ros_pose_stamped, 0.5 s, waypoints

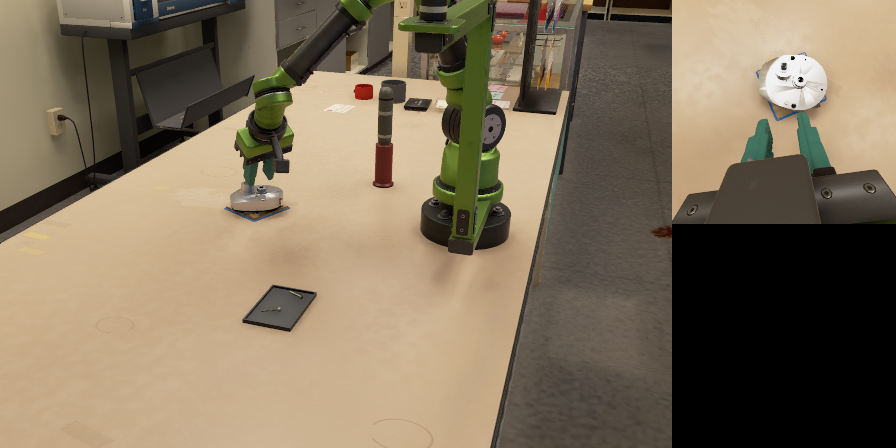R 385 104 106, 35 -42 -84, -62 -78 13, 30. Camera -180 1260 576, 30 -86 -41, -94 -33 0
pose: {position: {x: 0.3847, y: 0.1045, z: 0.1056}, orientation: {x: 0.911, y: -0.301, z: 0.240, w: 0.149}}
gripper: {position: 0.0301}

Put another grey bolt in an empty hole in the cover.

pose: {position: {x: 0.3458, y: 0.1543, z: 0.1156}, orientation: {x: 0.953, y: -0.017, z: 0.219, w: 0.209}}
gripper: {position: 0.0341}
